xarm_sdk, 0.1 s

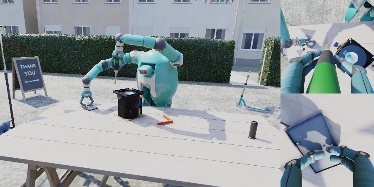R 544 -340 13, 2 -4 -100, 89 -46 3, 10, tips 0 -14 130, 12 13 131, -12 13 131. L 430 -71 375, -7 -23 -97, -45 88 -18, 26, tips 0 22 145, 12 -22 146, -12 -21 146. Base. Camera 1506 1073 587, -74 -62 -26, -64 76 3
right.set_servo_cartesian([543.7, -340.4, 13.0, 178.0, 1.3, 62.3])
right.set_gripper_position(66)
right.move_thumb(0.0, -14.1, 129.8)
right.move_index(11.5, 13.1, 130.6)
right.move_middle(-11.5, 12.6, 130.7)
left.set_servo_cartesian([429.5, -71.2, 375.4, -169.7, -9.4, -154.6])
left.set_gripper_position(176)
left.move_thumb(0.0, 21.8, 144.5)
left.move_index(11.5, -22.0, 145.8)
left.move_middle(-11.5, -20.8, 145.8)
base.move(0.0, 0.0, 0.0)

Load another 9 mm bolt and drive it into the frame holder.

right.set_servo_cartesian([542.0, -337.0, 13.1, 180.3, 0.3, 59.7])
right.set_gripper_position(69)
right.move_thumb(0.0, -14.7, 130.0)
right.move_index(11.5, 13.3, 130.4)
right.move_middle(-11.5, 12.7, 130.7)
left.set_servo_cartesian([429.3, -71.1, 376.6, -169.7, -9.4, -154.6])
left.set_gripper_position(77)
left.move_thumb(0.0, 1.5, 136.3)
left.move_index(11.5, -5.9, 140.6)
left.move_middle(-11.5, -5.9, 140.1)
base.move(-0.1, 0.1, 0.0)
